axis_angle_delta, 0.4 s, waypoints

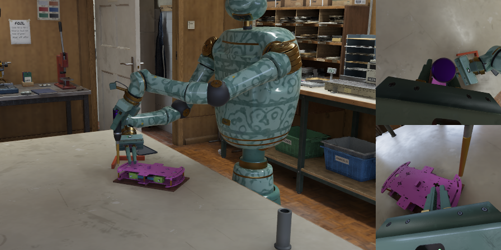R 541 -81 72, 21 80 -56, 97 -26 -1, 9. L 607 -67 226, 34 -41 -85, -76 -65 0, 31. Base. Camera 1194 1558 626, -47 -85 -23, -88 48 1

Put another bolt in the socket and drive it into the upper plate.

right position: -0.1 0.0 -0.8; rotation: -0.63 -0.77 0.00 0.5; gripper: 1.0
left position: -0.1 0.1 -1.0; rotation: -0.92 -0.07 0.38 0.1; gripper: 0.0
base: 0.0 0.0 0.0
